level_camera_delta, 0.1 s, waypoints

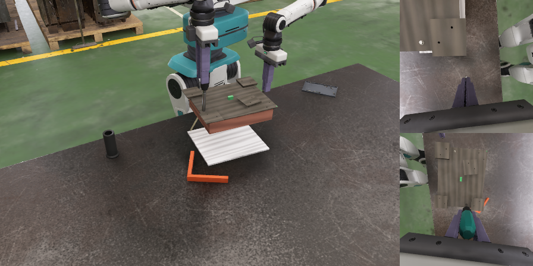R 7 494 959, 1 100 0, 31 0 -95, 27. L 259 674 1214, 0 100 0, -48 0 88, 2. Base. Camera 802, 0 59 81, 100 0 0

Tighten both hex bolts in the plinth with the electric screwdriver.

R502501497499401500490 L500500500500500500498 B500500500
